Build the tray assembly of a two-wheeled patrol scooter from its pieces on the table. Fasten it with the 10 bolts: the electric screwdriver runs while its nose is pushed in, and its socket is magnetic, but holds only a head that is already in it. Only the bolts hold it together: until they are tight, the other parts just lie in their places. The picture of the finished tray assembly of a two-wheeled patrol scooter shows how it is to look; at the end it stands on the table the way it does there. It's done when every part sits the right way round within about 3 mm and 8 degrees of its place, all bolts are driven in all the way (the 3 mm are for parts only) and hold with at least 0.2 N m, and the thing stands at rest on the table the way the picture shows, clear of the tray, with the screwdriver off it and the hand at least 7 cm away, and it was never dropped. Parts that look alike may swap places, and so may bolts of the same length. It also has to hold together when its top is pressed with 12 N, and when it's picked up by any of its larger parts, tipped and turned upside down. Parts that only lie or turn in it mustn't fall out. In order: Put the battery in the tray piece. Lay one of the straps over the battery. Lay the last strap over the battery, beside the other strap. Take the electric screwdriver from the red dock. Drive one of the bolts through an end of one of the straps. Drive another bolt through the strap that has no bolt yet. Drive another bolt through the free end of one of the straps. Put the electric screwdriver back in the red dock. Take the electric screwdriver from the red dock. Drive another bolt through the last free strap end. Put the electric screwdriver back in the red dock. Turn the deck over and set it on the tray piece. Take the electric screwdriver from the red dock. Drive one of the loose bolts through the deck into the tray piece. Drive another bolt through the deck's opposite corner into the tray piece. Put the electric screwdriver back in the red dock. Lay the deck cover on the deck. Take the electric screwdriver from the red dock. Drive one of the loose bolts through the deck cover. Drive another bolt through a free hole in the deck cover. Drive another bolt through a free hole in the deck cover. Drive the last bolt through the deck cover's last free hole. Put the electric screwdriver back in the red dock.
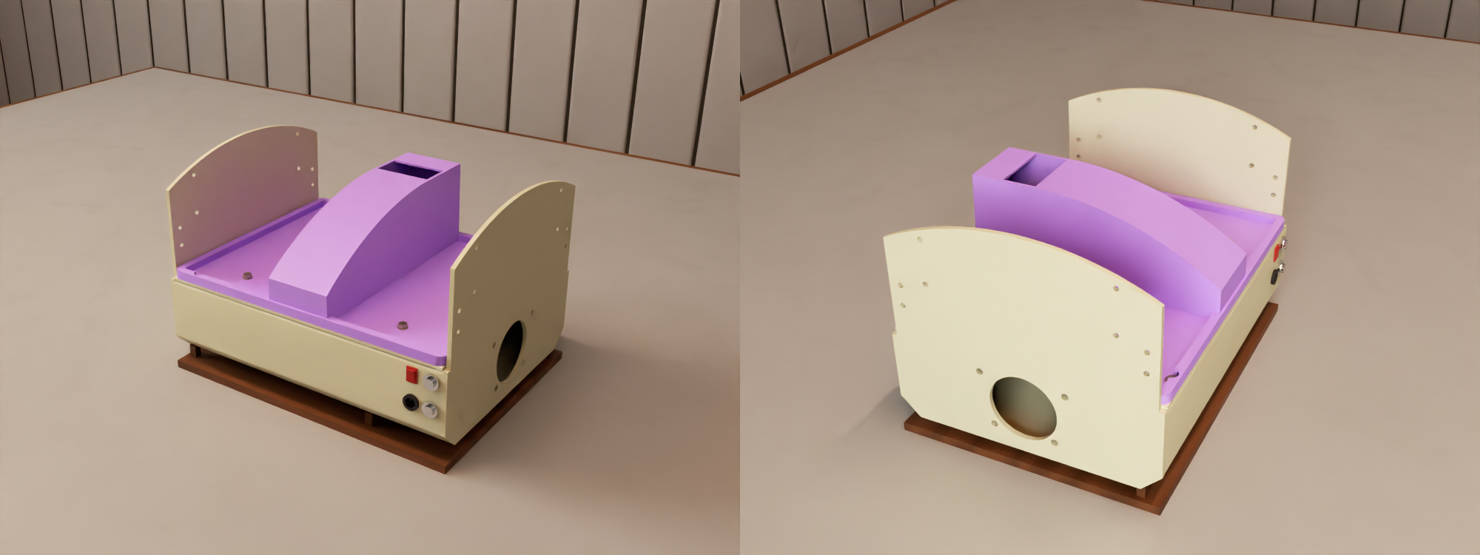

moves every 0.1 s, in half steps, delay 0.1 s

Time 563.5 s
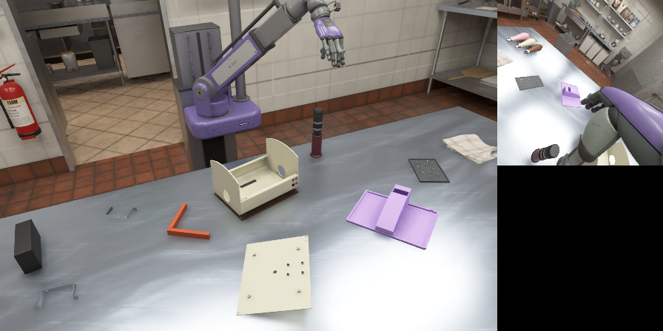C532 R571578547500600499533499406093t515490622i521603619m504605623r487605619l472601598e540543582

R498498501
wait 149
R497496499
R497490499
R497480499
R498470501
R498460501
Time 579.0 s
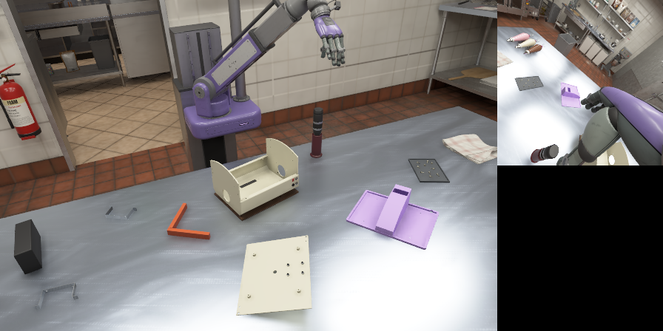C532 R571575547500600499533499406093t515490622i521603619m504605623r487605619l472601598e541540582

R498452501e499450503
R497442499e496440501
R496436499e496432501
R496434499e497430503
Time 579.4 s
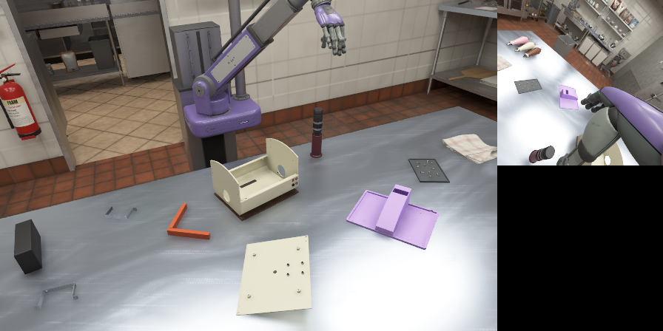C532 R571565547500600499533499406093t515490622i521603619m504605623r487605619l472601598e541530581

R498426501e497422503
R498422501e497418503
R498420501e497414503
R497418499e495412504
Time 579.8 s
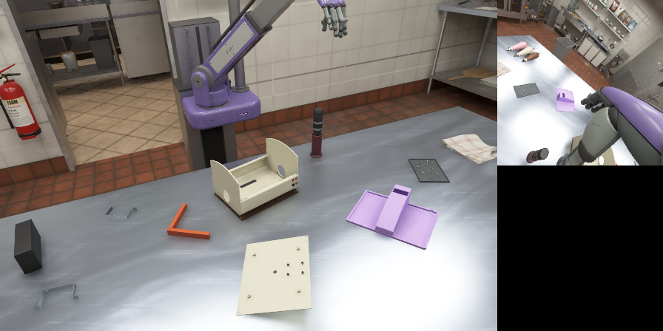C532 R571550547500600499533499406093t515490622i521603619m504605623r487605619l472601598e541515581

R497420499e495412504
R497420499e493412504
R498424501e493412504
R498426501e494416506
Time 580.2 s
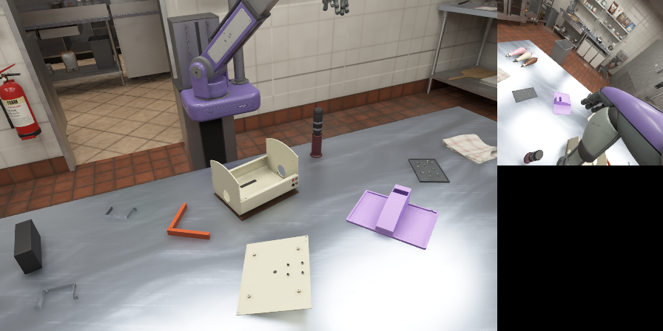C532 R571536547500600499533499406093t515490622i521603619m504605623r487605619l472601598e541503581

R500430500e492418507
R499436498e491424505
R497446499e491432505
R497454499e489440506
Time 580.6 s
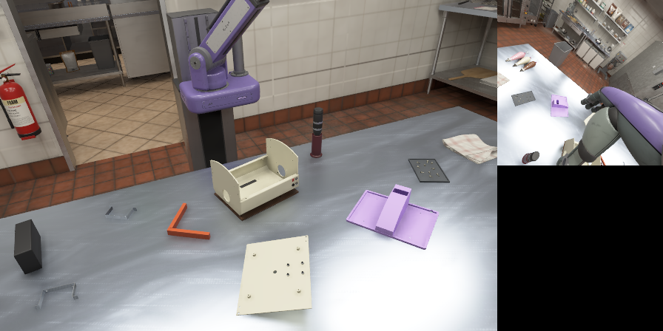C532 R571521547500600499533499406093t515490622i521603619m504605623r487605619l472601598e542487581

R497462499e490448508
R497470499e492456507
R498482501e490468508
R498490501e492478507
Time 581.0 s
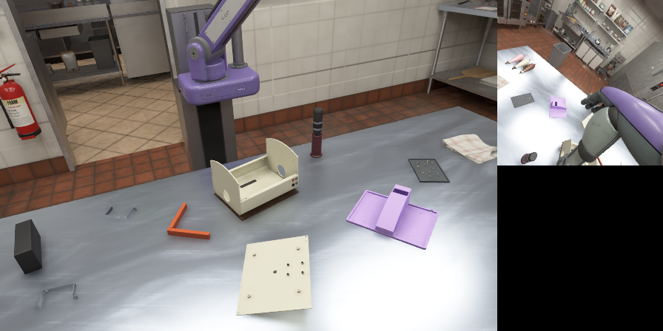C532 R571514547500600499533499406093t515490622i521603619m504605623r487605619l472601598e541480581

Re492486507
R497500499e493490504
Re493490504
Re495492504
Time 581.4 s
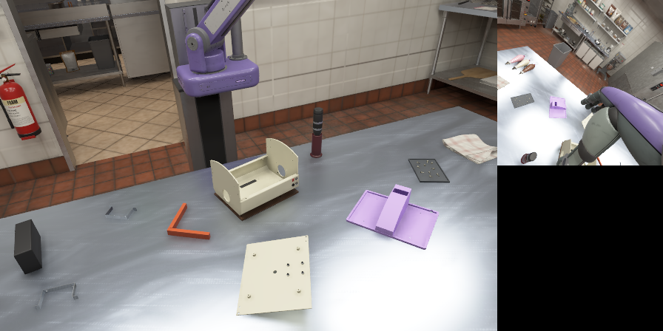C532 R571513547500600499533499406093t515490622i521603619m504605623r487605619l472601598e541479581

Re497492503
hold
hold
hold
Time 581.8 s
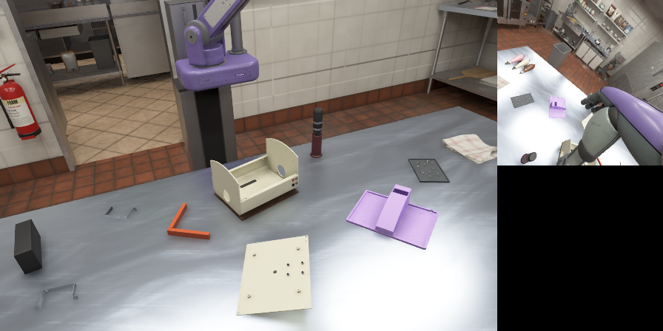C532 R571513547500600499533499406093t515490622i521603619m504605623r487605619l472601598e541479581

hold
hold
hold
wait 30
R489502498499502498500
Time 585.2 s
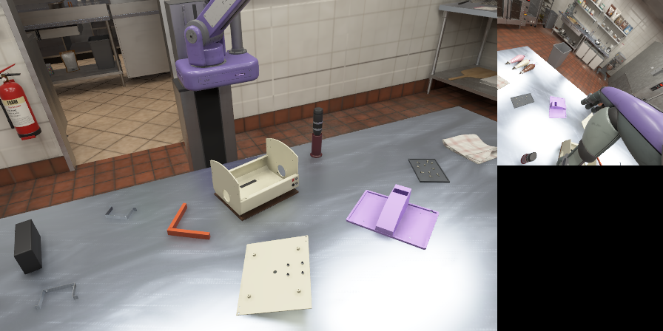C532 R571513547500600499533499406093t515490622i521603619m504605623r487605619l472601598e541479581

R476510491
R454520484498506494500
R437530475497510492500
R418540469497512491500
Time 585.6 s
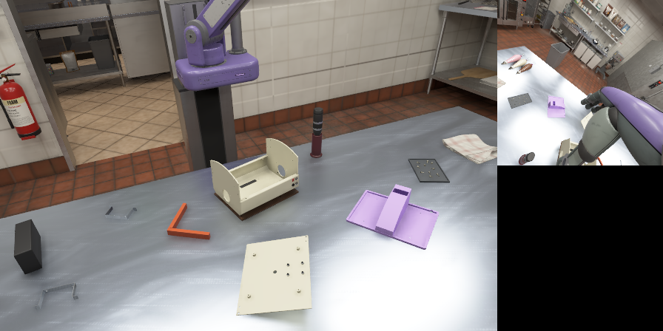C532 R564517544504600498529497404093t515490622i521603619m504605623r487605619l472601598e533484580

R406546464496514489500
R399550463494514489500
R400550460494514489500
R410550452494514489500
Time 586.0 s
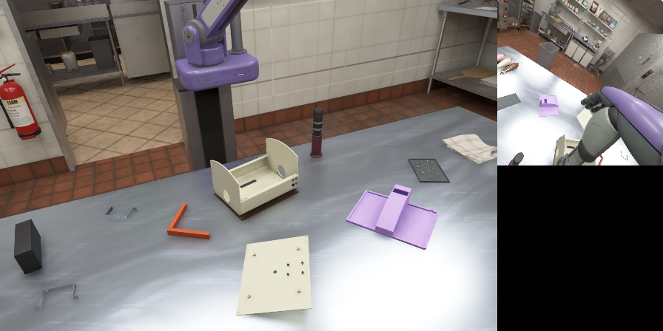C532 R545527537511599495520492402093t515490622i521603619m504605623r487605619l472601598e515496578

R421548442496514489500
R434546430497514491500
R443544418495514491500
R448544410495514491500
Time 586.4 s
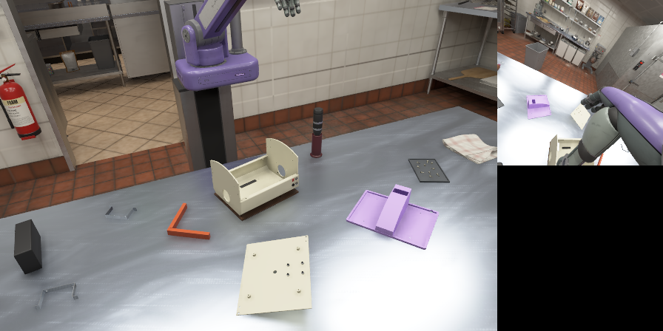C532 R533535525517598492512490401093t515490622i521603619m504605623r487605619l472601598e505504573

R447542406494514489500
R441540408495512491500
R436540410495512491500
R427540415495512491500
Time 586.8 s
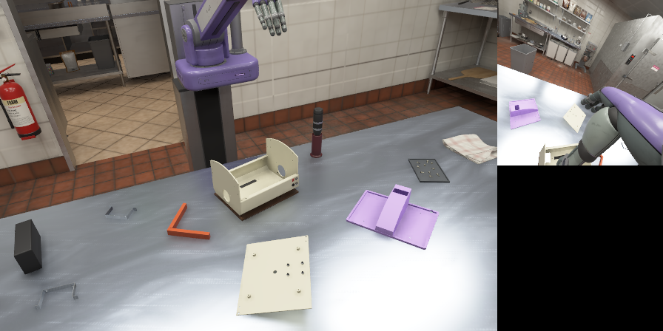C532 R520545505524596487501486401093t515490622i521603619m504605623r487605619l472602598e493514557

R420540421495512491500
R416538427495512491500
R411538431495512491500
R406538435495512491500
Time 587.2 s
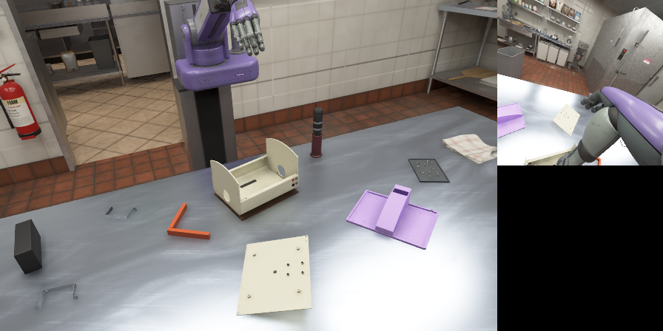C532 R504553490529594482493484402093t515490622i521603619m504605623r487605619l472602598e480522547

R406536441496512493500
R404536446496512493500
R399536452496512493500
R395536459495512491500
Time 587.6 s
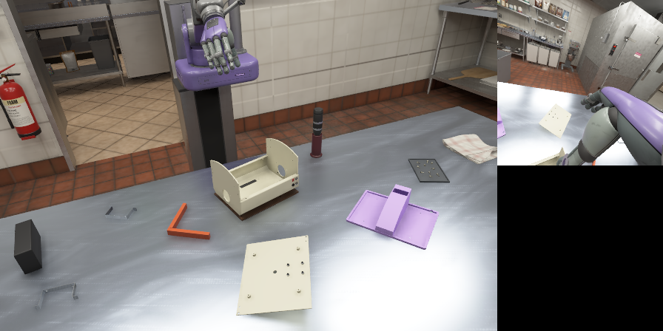C532 R485560479533592478484482403093t515490622i521603619m504605623r487605619l472602598e466530540

R395536464495512491500
R392540469495512491500
R394540473496512493500
R394542481497512492500
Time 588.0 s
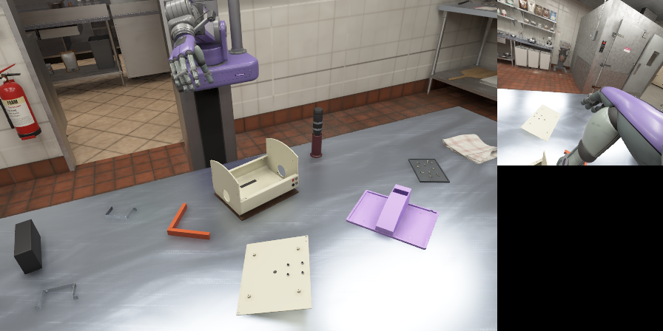C532 R464568472537589472476480405093t515490622i521603619m504605623r487605619l472602598e449538537

R392544486497514491500
R391544491497514491500
R393544496495514491500
R392546501495514491500
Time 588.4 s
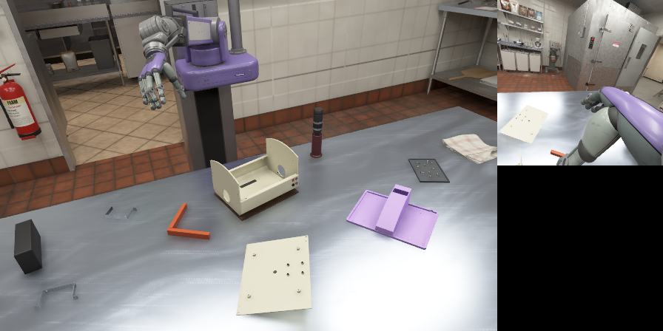C532 R442577470540585467466480408093t515490622i521603619m504605623r487605619l472602598e433546536

R394550506496514489500
R396552510496516489500
R397554514496516489500
R401556519496518489500
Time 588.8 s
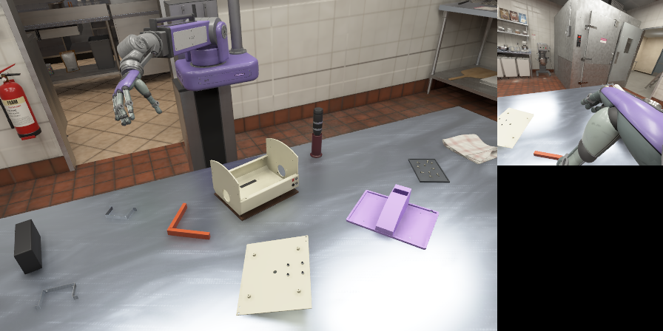C532 R421588471544581460455481413093t515490622i521603619m504605623r487605619l472602598e417557539

R404560522495518487500
R405562524495518487500
R407564523495518487500
R410562516495518487500
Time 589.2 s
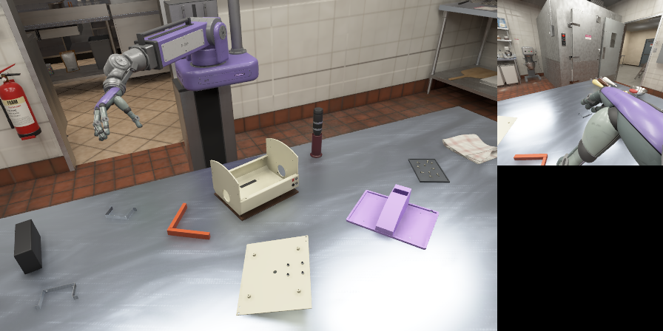C532 R402600475546575452444483419093t515490622i521603619m504605623r487605619l472602598e404569545

R409562506495518487500
R405558488496518489500
R407556475496516489500
R406554466496516489500
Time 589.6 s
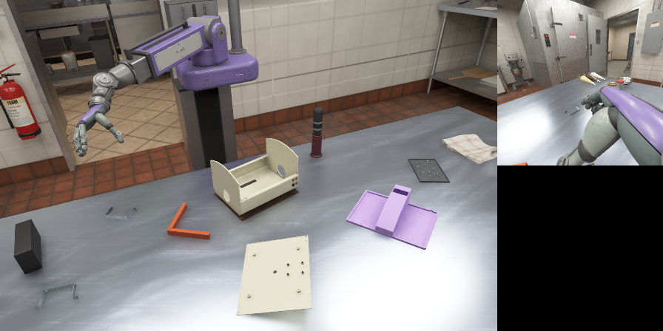C532 R383612474547568444433486427093t515490622i521603619m504605623r487605619l472602598e390581543

R403554463496516489500
R405552463496516489500
R405552463495516491500
R405552463495516491500
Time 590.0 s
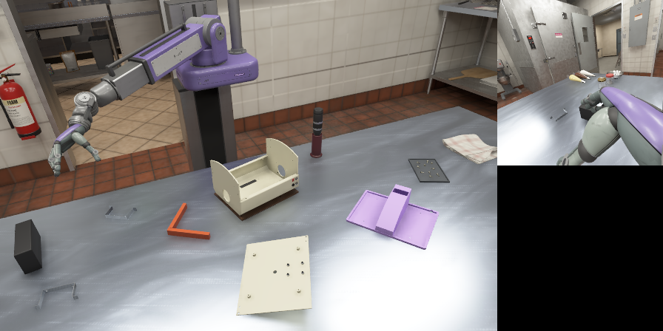C532 R364622466546563437425490435093t515490622i521603619m504605623r487605619l472602598e375592536

R406552464496514489500
R405550463496514489500
R405548463496516489500
R407552464496516489500
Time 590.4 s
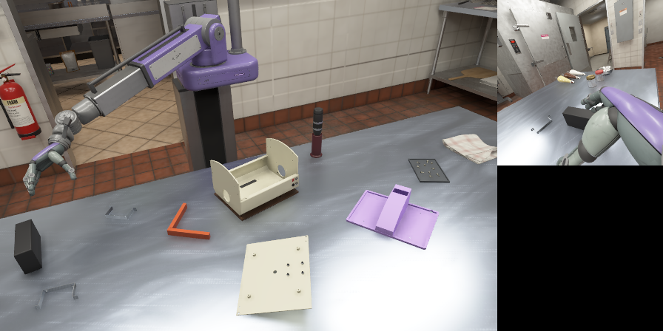C532 R344633458545557431419494442093t515490622i521603619m504605623r487605619l472602598e359603528

R410554465496516489500
R418556469497514491500
R431556471497512492500
R448546478496510495500
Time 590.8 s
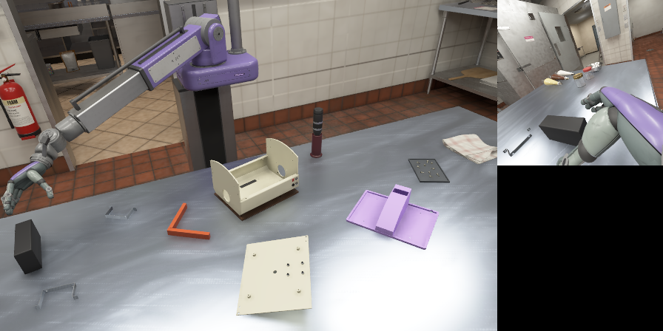C532 R327644452543552426413499450093t515490622i521603619m504605623r487605619l472602598e345614521

R468534486
R484520495500504500500
hold
hold
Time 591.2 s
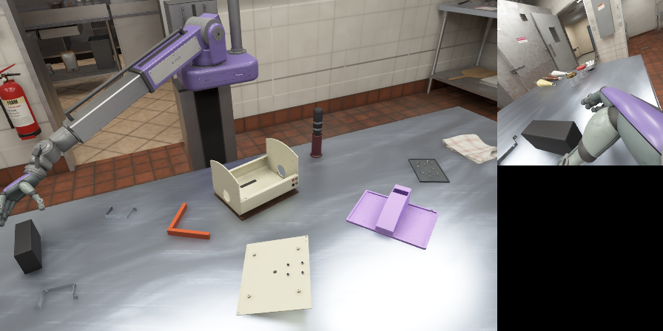C532 R322650450541551424412500453093t515490622i521603619m504605623r487605619l472602598e342620519

hold
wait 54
Rt500501500i500499500m500499500r500499500
R505500496t500504500i500496501m500496500r500496500l500497502
R509502490t500507500i500494502m500493500r500493500l500495503
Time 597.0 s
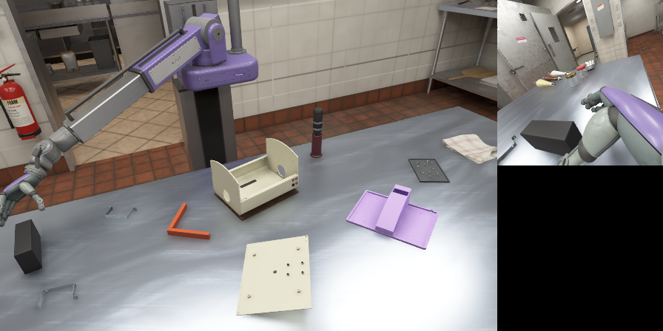C532 R322650450541551424412500453093t515491622i521603619m504605623r487605620l472601598e342619519

R518506479t500510500i500492503m500490500r500491500l500493504
R523510469t500505501i500500501m500499500r500496500l500497501
R528516463500498500500t501517500i500493501m500495500r500496500l500497501
R529520461t501529498i499486502m500491500r500497500
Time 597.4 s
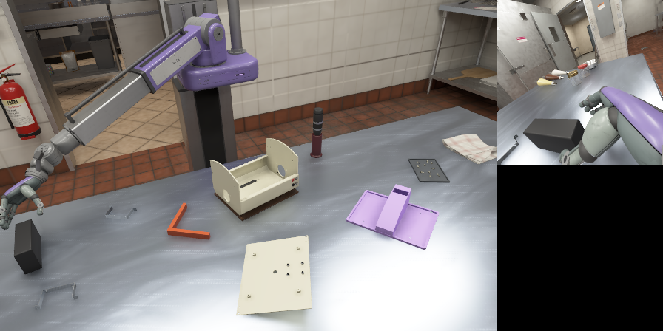C532 R326651445541551424412500453083t515500623i521597621m504598623r488596620l472595602e345622514

R526518464t502534495i499483502m500488500
R521514470t499489500i500502500m500499500
R514510478t499477501m500504500
R510508486t499471500i501509499
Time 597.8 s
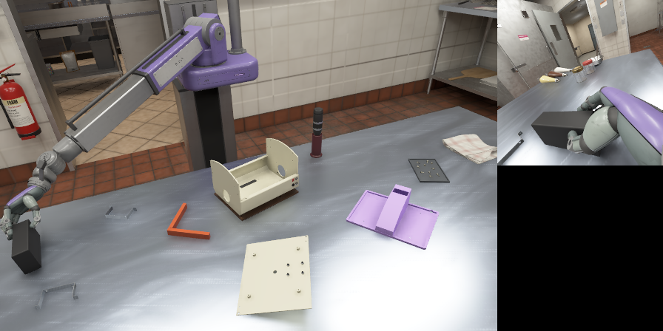C532 R330655438542551425412500452056t516517622i521587623m504589623r488593620l472594602e348625508

R506504494t500489499
Rt500499500i500501500
Rt500503500
hold
